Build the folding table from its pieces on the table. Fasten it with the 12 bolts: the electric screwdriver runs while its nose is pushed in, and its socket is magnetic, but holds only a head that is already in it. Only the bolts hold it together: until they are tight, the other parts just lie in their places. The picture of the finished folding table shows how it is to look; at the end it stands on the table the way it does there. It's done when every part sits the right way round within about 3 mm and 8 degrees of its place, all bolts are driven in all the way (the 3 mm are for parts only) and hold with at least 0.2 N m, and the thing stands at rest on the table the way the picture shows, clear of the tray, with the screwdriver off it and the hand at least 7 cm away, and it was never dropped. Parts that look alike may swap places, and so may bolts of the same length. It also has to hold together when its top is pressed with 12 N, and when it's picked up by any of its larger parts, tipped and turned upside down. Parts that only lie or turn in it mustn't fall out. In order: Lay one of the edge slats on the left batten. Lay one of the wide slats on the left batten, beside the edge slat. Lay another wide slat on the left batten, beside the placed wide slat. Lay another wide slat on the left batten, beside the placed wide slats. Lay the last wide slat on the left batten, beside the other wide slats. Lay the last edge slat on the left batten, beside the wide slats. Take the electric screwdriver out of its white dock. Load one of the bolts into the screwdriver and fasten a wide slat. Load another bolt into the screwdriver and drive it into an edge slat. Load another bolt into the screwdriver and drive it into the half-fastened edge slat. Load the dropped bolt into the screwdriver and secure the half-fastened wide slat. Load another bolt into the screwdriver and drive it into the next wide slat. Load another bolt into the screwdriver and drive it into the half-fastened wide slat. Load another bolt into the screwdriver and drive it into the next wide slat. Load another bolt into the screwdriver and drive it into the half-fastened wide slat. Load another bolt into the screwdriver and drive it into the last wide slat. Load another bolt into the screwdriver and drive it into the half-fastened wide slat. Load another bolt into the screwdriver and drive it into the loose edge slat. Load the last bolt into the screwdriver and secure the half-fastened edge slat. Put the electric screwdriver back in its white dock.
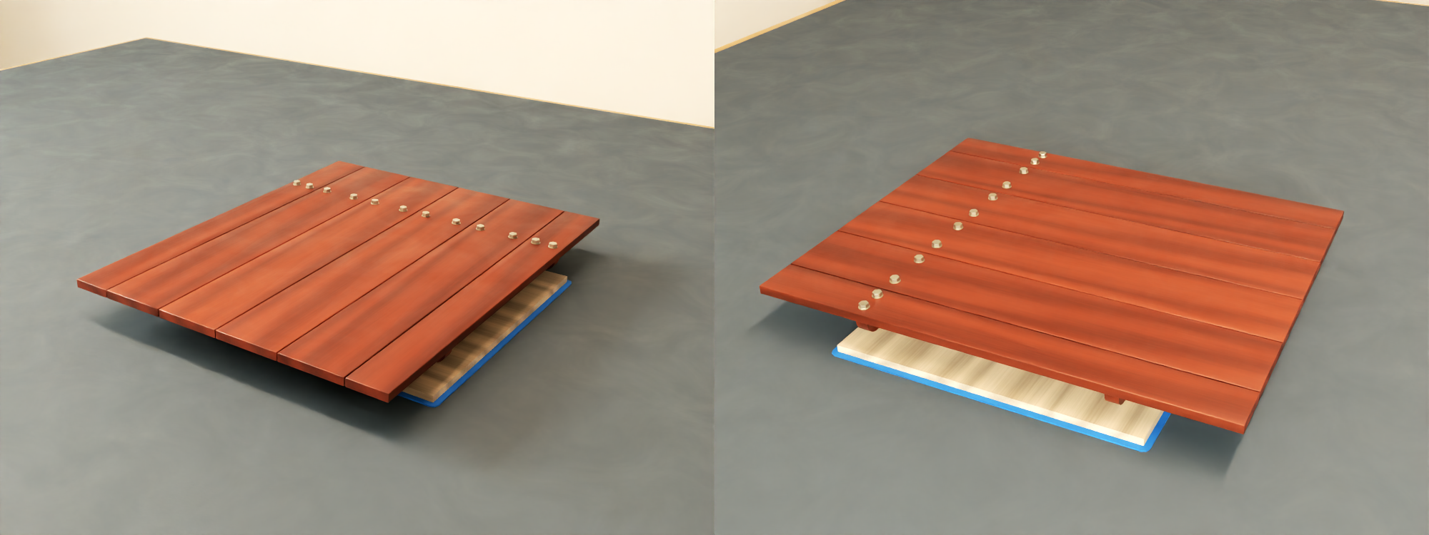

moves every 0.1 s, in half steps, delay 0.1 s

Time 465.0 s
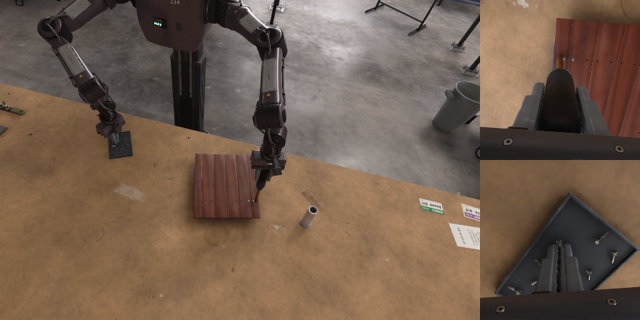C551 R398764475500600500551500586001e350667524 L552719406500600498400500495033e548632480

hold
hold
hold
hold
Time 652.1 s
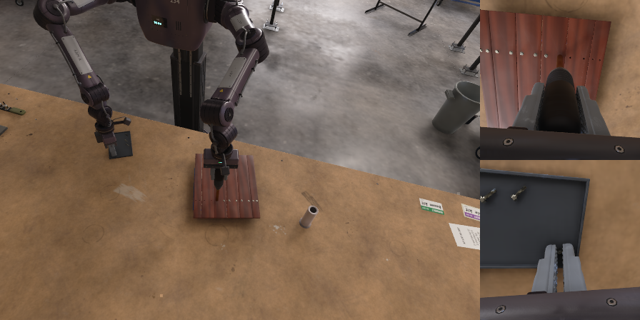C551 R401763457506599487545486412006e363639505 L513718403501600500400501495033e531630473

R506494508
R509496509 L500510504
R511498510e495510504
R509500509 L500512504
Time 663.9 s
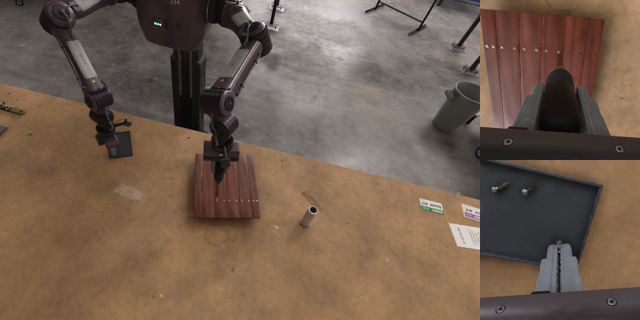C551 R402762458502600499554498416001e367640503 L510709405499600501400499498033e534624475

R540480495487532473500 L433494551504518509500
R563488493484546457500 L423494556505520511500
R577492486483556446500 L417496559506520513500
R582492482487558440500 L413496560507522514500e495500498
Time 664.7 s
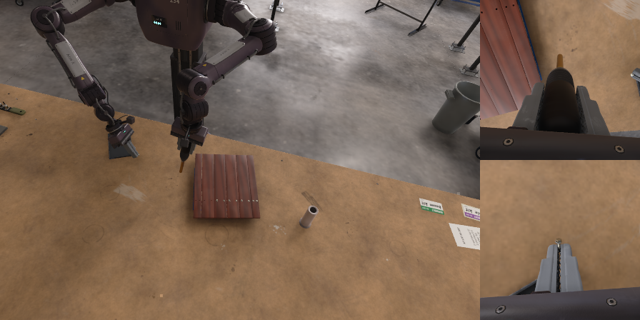C551 R431757451558574465472477407001e350662522 L477708428483598510405481527033e536623476

R559490490507534439500 L420496555503520516500
R541492494505522458500 L430500548504518514500
R525494497503512474500 L444508540502514510500
R511498499 L462516527501510506500
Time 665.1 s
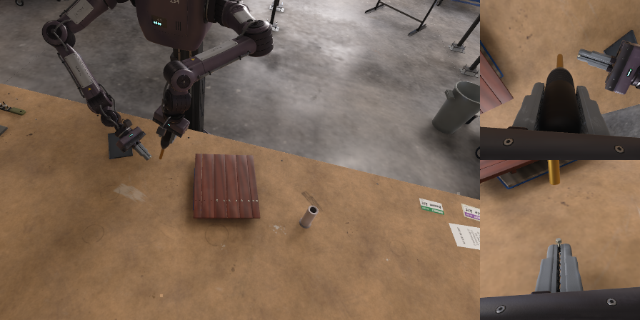C551 R442755449573549453447498415001e352674527 L459709439475595516413470540033e533625475

L476516516500506504500
L490512511
R502498504 L499506507
hold
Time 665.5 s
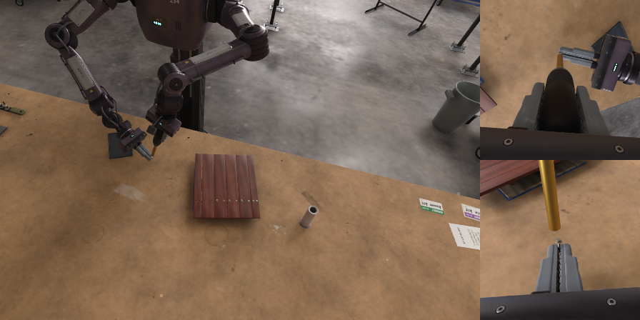C551 R443755448574547453446500416001e353674527 L455713442473595517415468543033e532627474

L501498502
hold
hold
hold
hold
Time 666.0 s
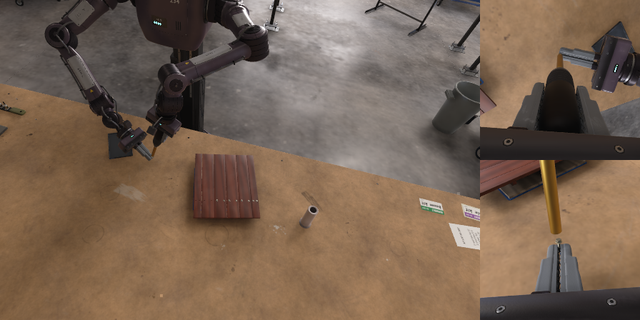C551 R443755449574548453446500416001e352674527 L455713442473595517415468543033e532627474

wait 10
L499498503
L497502504
L496504502
L496504502
L497504504
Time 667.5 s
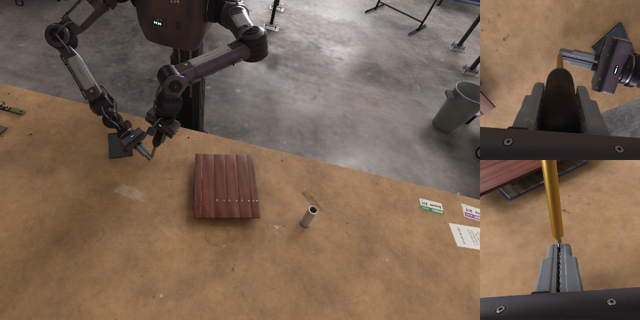C551 R443755449574548453446500416001e353674527 L454715442473595517415468543033e531628474

L500504504
L500502504
R501496502 L503500505
L503500505499506503500
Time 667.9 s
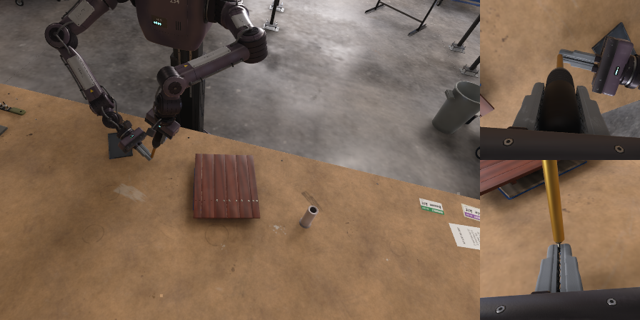C551 R443755449574548453446500416001e352674527 L454716442473595517415468543033e531628473

L504500503495518504500
L503498501494526505500e490490498
L500498500492530506500
L498498501491530504500
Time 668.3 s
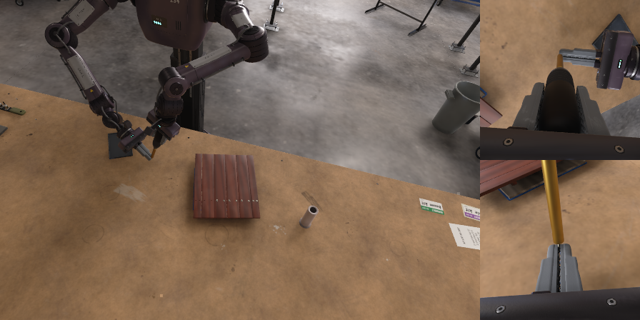C551 R443755448574548453446500416001e353674527 L454716442472595517427468561033e531627474

R501498502499500498500 L496498502491528504500
L496496502491530504500
R502498504 L495496504490530507500
L497496508490528507500
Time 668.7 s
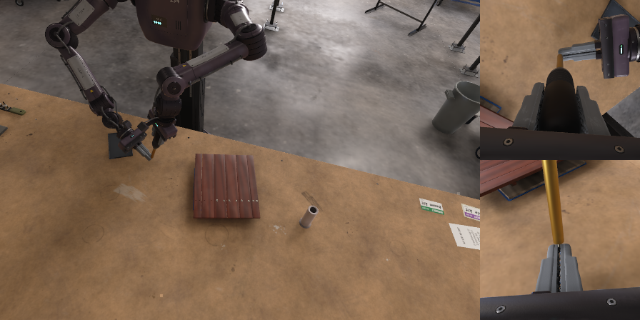C551 R443755448574547452446500416001e353674527 L453716442474595517442470576033e529625473

L499496507493528508500
L501496506493530508500e494490501
R501498502 L503498505493530508500
L502498504491536509500
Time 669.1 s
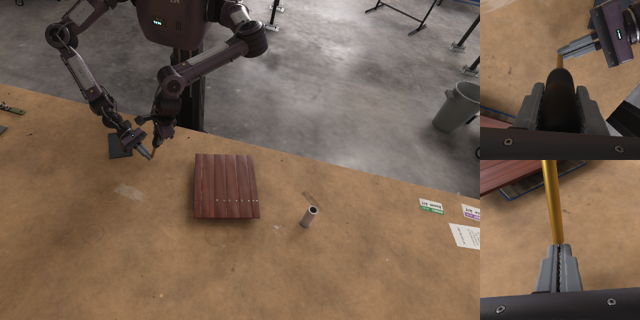C551 R443755449574547452446500416001e353674528 L454716442474595516462474589033e530623474

L501498502487548510500
L498500501485560511500
L499500503482570513500e482482500
L499498503478574515500
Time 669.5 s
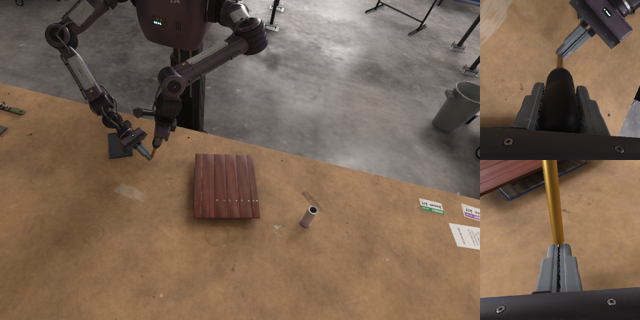C551 R443755449574547452446500416001e353674528 L454716442473595517507484598033e528620474

L500498504478576515500
L500498504480576514500
L500498504480572514500e488496499
L500498504484558512500
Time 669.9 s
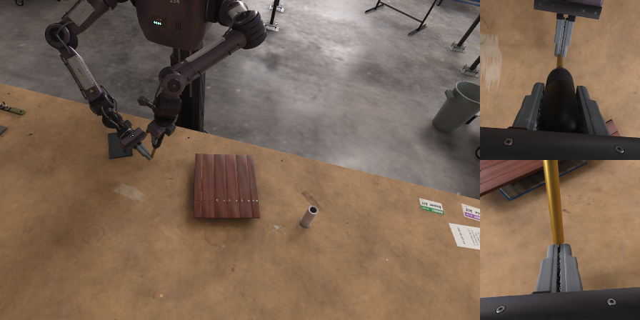C551 R443755449574547452446500416001e353674528 L453716442474595517565505576033e527617475

L502498504491536509500
L502498504495520504500
Le494510496
hold
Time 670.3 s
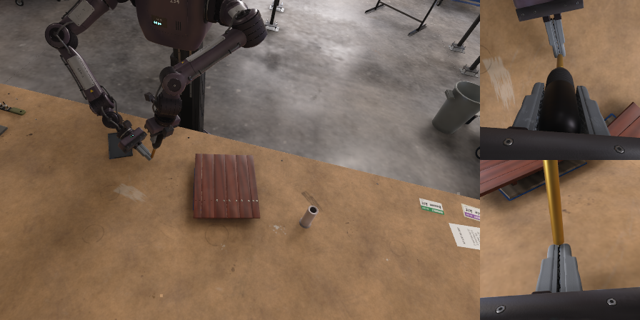C551 R443755449574547453446500416001e352674527 L454716442473595517574509566033e527616475

hold
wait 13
R501498502500500500514
R501498502500500500513
hold
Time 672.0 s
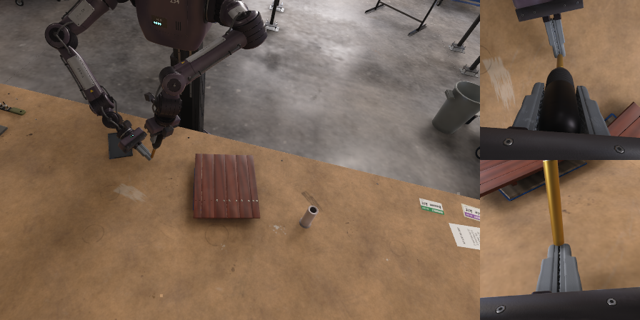C551 R443755449574547453446500416000e352674527 L454716442473595517574509567033e527617475

hold
hold
hold
hold
R498498505 L503490501
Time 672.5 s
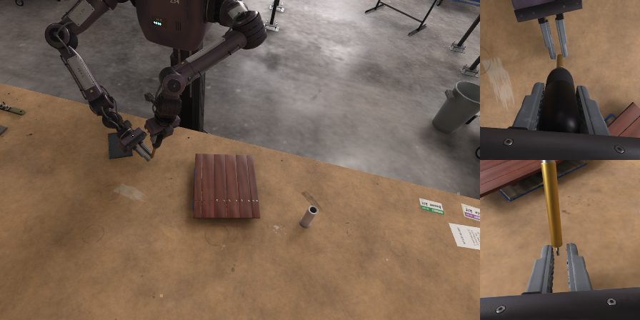C551 R443755449574547453446500416013e352674527 L454716442473595517574509567033e527617475

R494494507 L504484500500498500500
R488482512502502499500 L511480495501492497500
R481472516506504499500 L521478488505484496500
R477472517521512497500 L529480482506470493500
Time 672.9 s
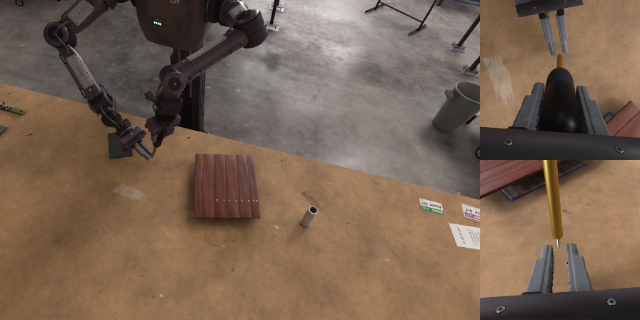C551 R441753450574547452445501416013e349672530 L455714441474595517571507570033e528616475

R475478518537524494500 L536486479506458489500
R476490520555536490500 L541492474509450487500
R476500520567546488500e491484500 L545494468511444486500
R478506519572552488500 L546496467510442484500
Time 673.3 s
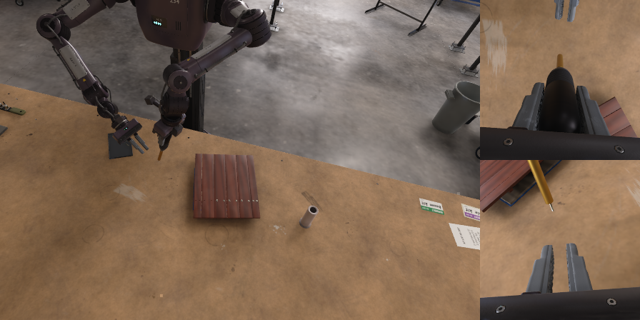C551 R435749454567559455430531436013e344668533 L464711435477596515544497590033e531617476

R478508519571558491500 L545494468508440485500
R475510523568564495500 L546494470507440486500e496504497
R477506522565568494500 L546496470507440486500
R474508521565574496500 L544496471505442487500
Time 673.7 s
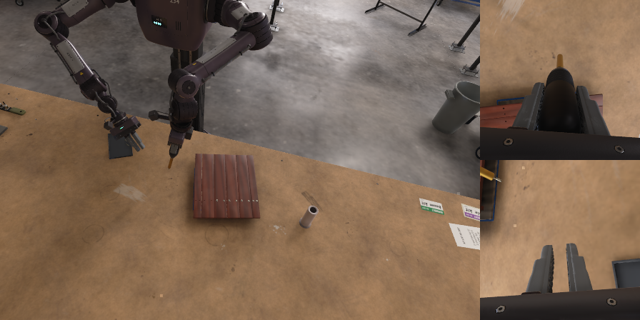C551 R429752459551579465417556506013e344667532 L475711426483598511492488599033e532618476

R473510522564578499500 L542496472505444487500
R470508521556582502500 L541494470504442489500
R473508522551582505500 L544494471504440489500
R473506523545582507500 L546494470503440488500
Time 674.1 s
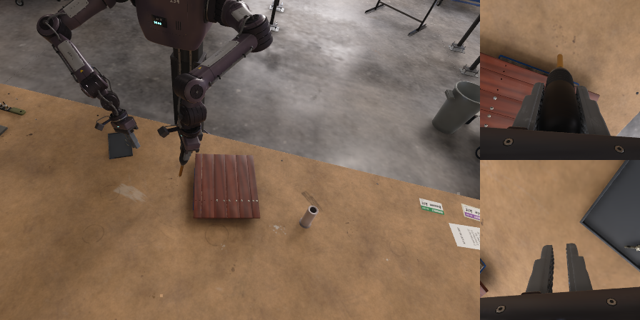C551 R424754463535591476438541567013e348670529 L483711420487599508453487587033e533620475

R476504524543584511500e531508468 L545494468501438488500
R475504523537586513500 L546496470499438489500e487508495
R474502521532586516500 L548498471500438491500
R477504522527582516500e532488461 L547494469500440491500
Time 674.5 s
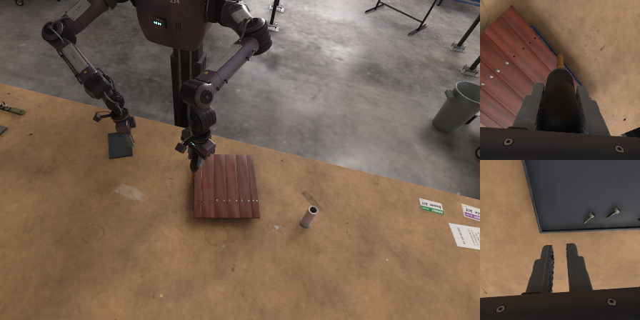C551 R418755467515598489493512599013e355672523 L494711412493600504417492555033e532622475

R479504521521574517500e528462452 L545494468498440492500
R483502515516554515500e523462459 L542496472497444493500
R487500510509534509500e518474472 L536500479497450493500
R494500507504518505500 L528504485499460494500
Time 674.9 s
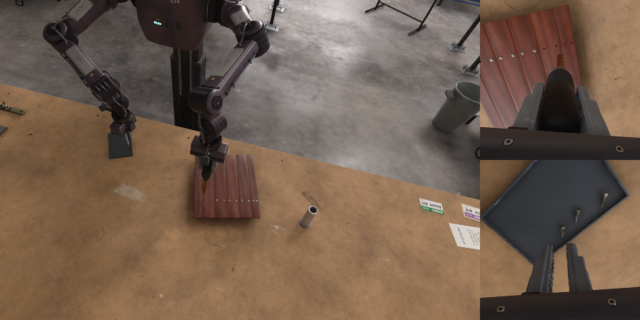C551 R414756471501600500542500591013e359665515 L505711404498600500400498509033e530625474

L519506489498472496500
L510506498498484496500
L504504503
hold
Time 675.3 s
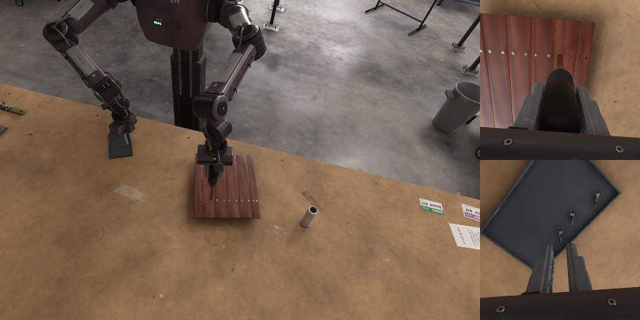C551 R414756471500600501544499590013e359665515 L508713402500600500400500494033e528627473

hold
R499498503 L498496505
hold
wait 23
R497500504 L500496509
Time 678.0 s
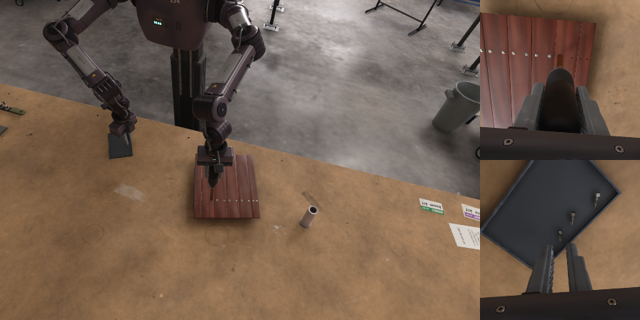C551 R414756471500600501544499590013e359665515 L508713402500600500400500495033e527627473

R495504504504502498500e503494492 L500498513
R493512508508502494500e504488489 L500500513
R490518507514502491500 L500502509
R488522508514504491500 L500500504
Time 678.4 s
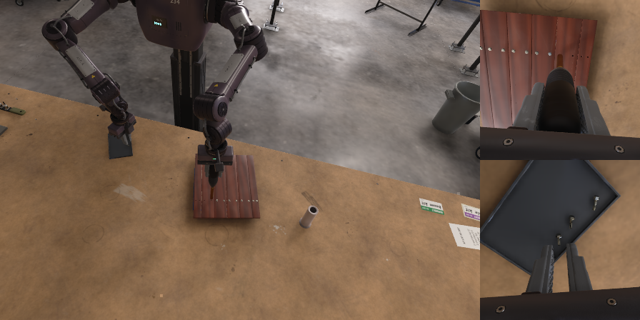C551 R412759472505600509545490589013e359664514 L508714403500600500400500495033e530627473

R493520508508502494500 L500502504
R494516507505500497500
R497512504 L501500506
R499510503 L501502506
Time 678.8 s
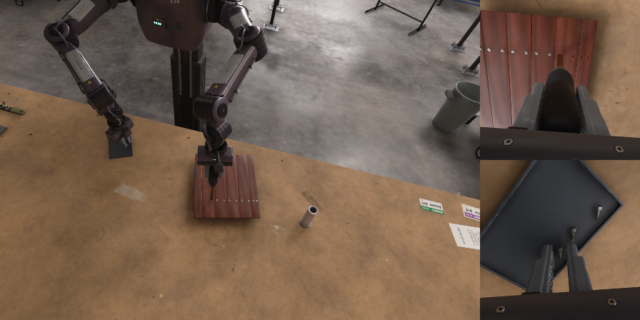C551 R411763472506599512546486588013e361665514 L508715403500600500400500495033e529628473

hold
R499502503
hold
hold
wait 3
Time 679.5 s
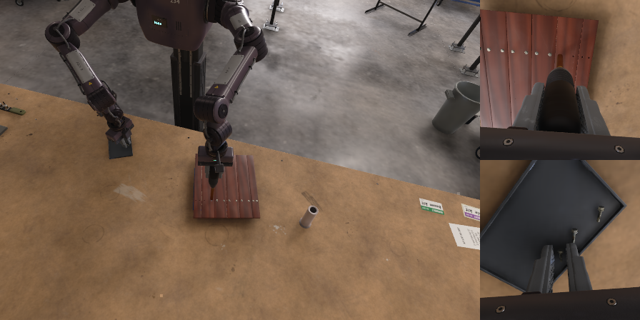C551 R411763472506599512546486588013e361666514 L508715403500600500400500495033e530628473

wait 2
L500500504
L500502504
L498502505
L498502505
L500506504
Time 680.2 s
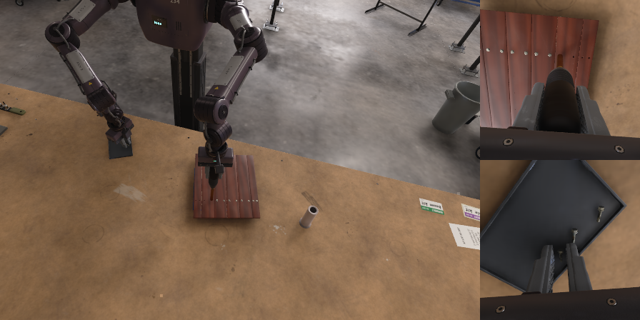C551 R411763472506599512546486588013e361666514 L508716403500600500400500495033e530629473

L500508504
L499510503
L500512504
L500512504
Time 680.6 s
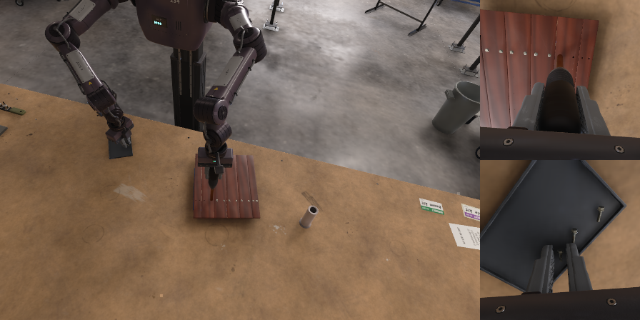C551 R411763472507599512546486588013e361666514 L508717403500600500400500494033e529629473

L500512504
R499502503500500500496
hold
hold
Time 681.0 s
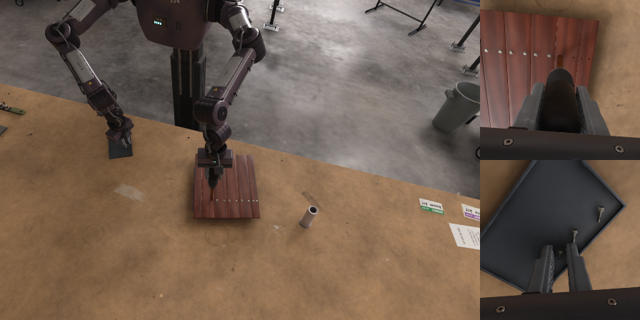C551 R411763472507599512546487588013e361666514 L508717403500600500400500494033e529630473

R499502503500500500506
hold
hold
hold
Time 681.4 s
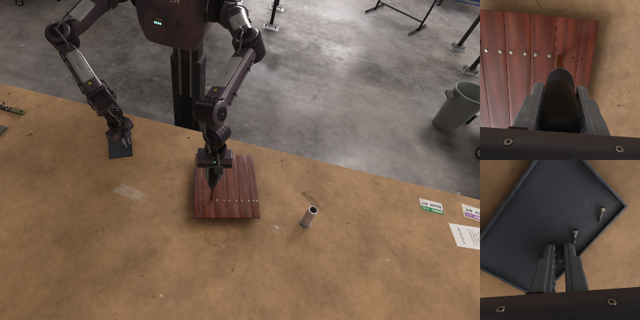C551 R411763472507599511546487588009e361666514 L508718403501600500400500494033e528630473

hold
R499502503500500500497
hold
hold
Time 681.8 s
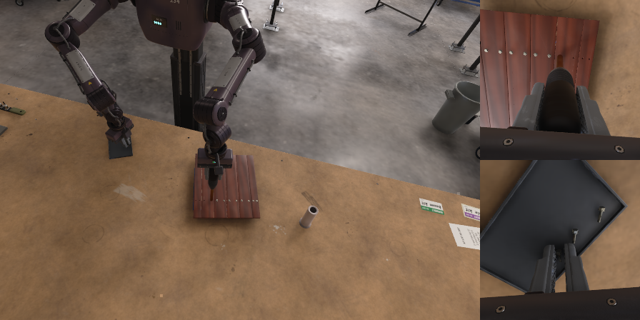C551 R411763472507599511546487588009e360666514 L508718403500600500400500494033e529630473

hold
hold
hold
L500508504
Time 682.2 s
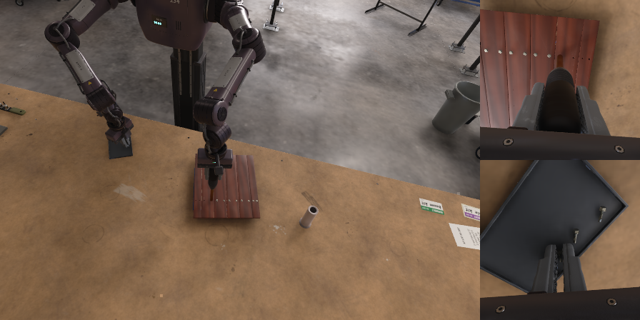C551 R411763472507599511546487588006e360666514 L508718403500600500400500494033e529630473

hold
L500510504
hold
hold
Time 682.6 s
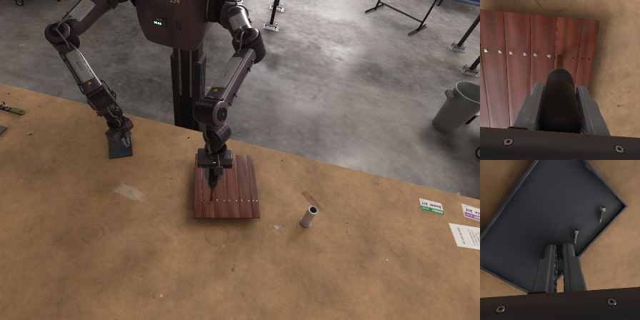C551 R411763472507599511546487588006e360666514 L508718403500600500400500494033e528630473

R501498506
R500496504
R496496500
R488496499
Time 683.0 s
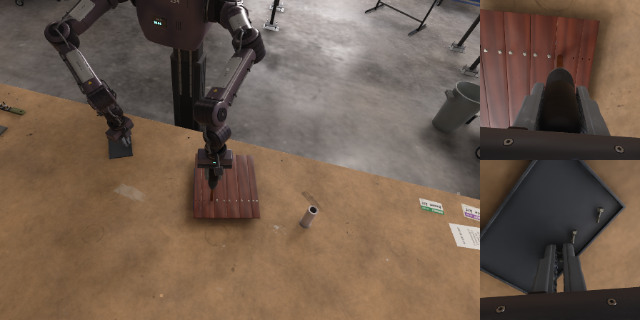C551 R411763473507599511545487588006e360666514 L508718403500600500400500494033e528630473

R486498498
R488498497 L500510504
R490500498
R495502498500500500507
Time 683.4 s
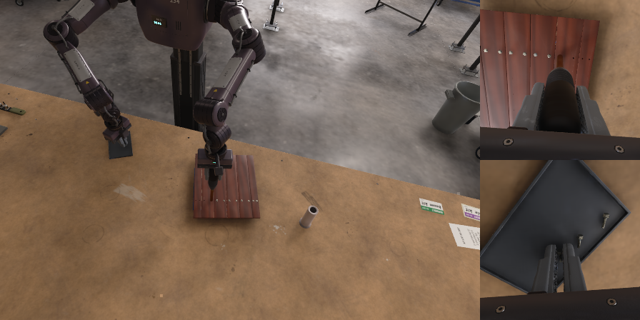C551 R408763472507599511546487588006e359665515 L508718403500600500400500494033e528630473

hold
hold
hold
hold
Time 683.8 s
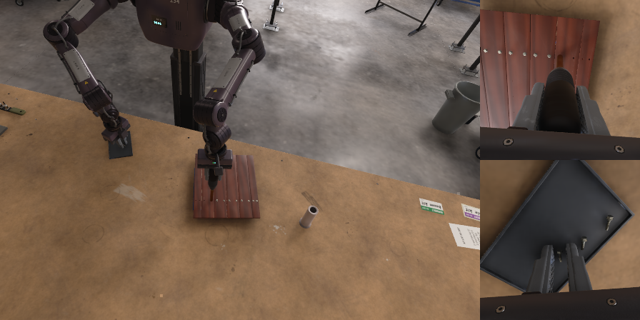C551 R408763471507599511546487588013e359665515 L508718403500600500400500494033e528630473

hold
hold
R499494503
R501488502498500501495
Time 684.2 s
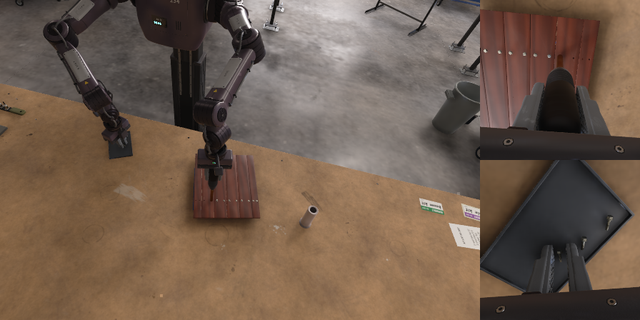C551 R408763472507599511545487588013e359665515 L508718403500600500400500494033e528630473

R505476497491500504500 L499508507
R511466495485500509500
R511470495485500509500e496482495 L500508504
R510480498487500506500
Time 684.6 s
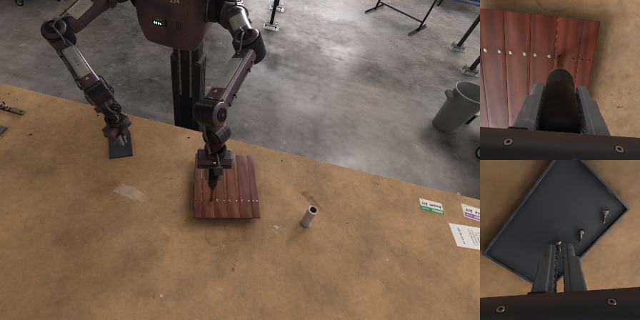C551 R409757471502600503546496589006e357662515 L508719403501600499400501494033e529630473

R504488498
hold
hold
R501500502
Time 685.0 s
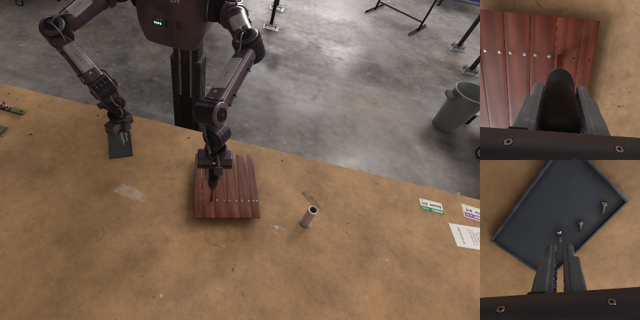C551 R410755470500600499546500589006e357661515 L508719403501600500400501494033e528630473

hold
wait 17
R501500502
R501504502 L501504506
R501510502500498500500 L501498506
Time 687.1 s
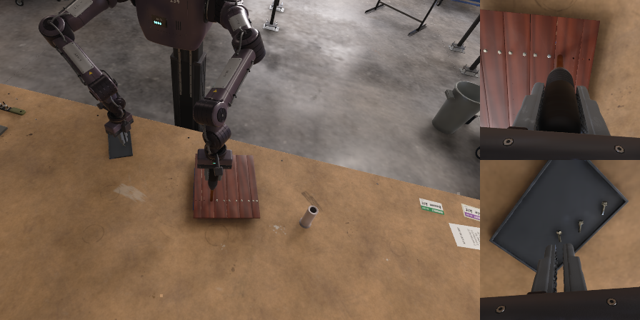C551 R410756470501600500546500589006e357662515 L508718403500600500400500495033e529630473

R501518502500496500500 L500488504
R501522502500494500500 L500478504
R501522502498494501500 L500462504
R498518505498496501500 L498452505
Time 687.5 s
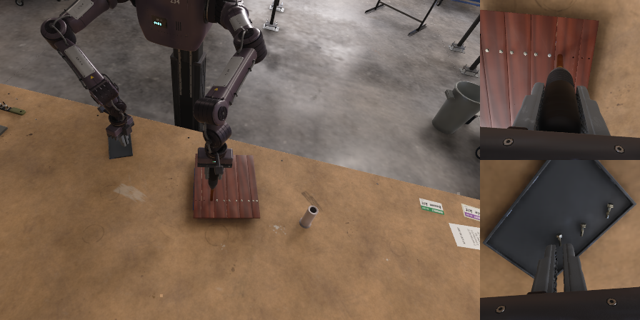C551 R410761470500600500542500591006e358663515 L508714402500600500400500495033e530628473

R498516505 L497460508
R499512503 L497474508
R498508501
hold
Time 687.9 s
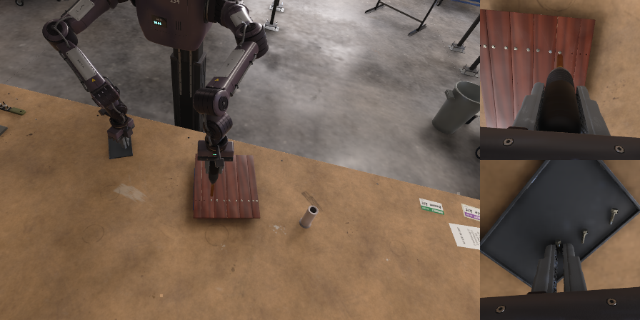C551 R410764470500600500542500591006e359665515 L508709403500600500400500495033e530625474

L500498504
R500500500500500500503
R500500500500500500503
R500500500499500498503
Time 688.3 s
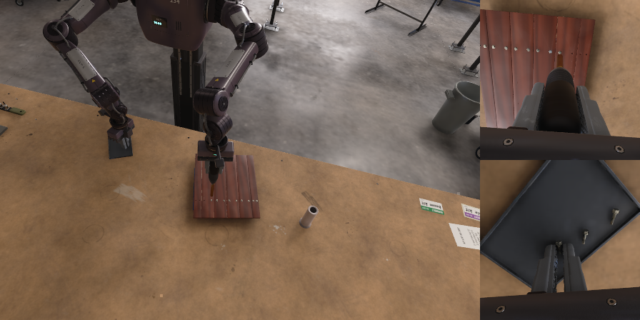C551 R410764470500600500542500591006e359665515 L508709403500600500400500495033e530625474

R498500501499500498503
R499500503498500501503
hold
R499500503500500500500
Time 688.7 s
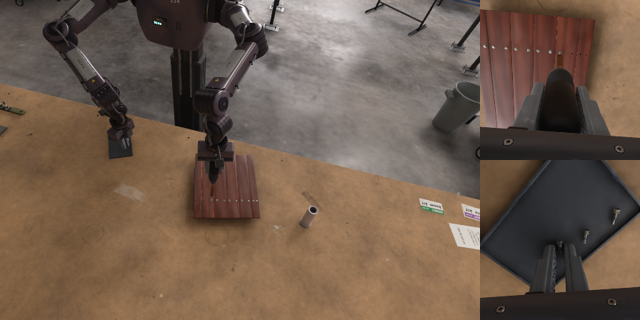C551 R410764470500600499542501591009e359665515 L508709403500600500400500495033e530625474

R499500503500500500491
hold
hold
hold
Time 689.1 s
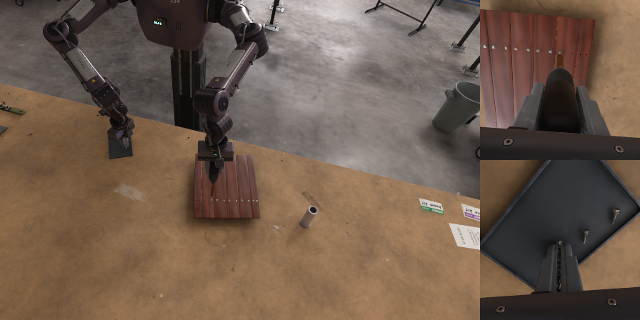C551 R410764470500600499542501591001e359665515 L508709403500600500400500495033e530625474

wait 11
R499498503 L494496507e490496498
R499492503 L484496514502504504500
R503484501498494496500 L467496529503510505500e499488503
R506478499495482494500 L446498545503516507500
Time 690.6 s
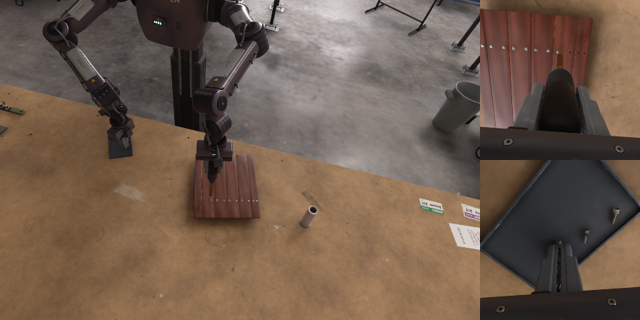C551 R410763470500600499541501591001e358664515 L505709404498600501400499497033e531623474

R514476496491464491500 L429496555505520511500
R520482491487448486500 L419496562507522514500
R526490485482434484500 L416496566507526514500e500500500
R531494481473422484500 L413494565507526514500
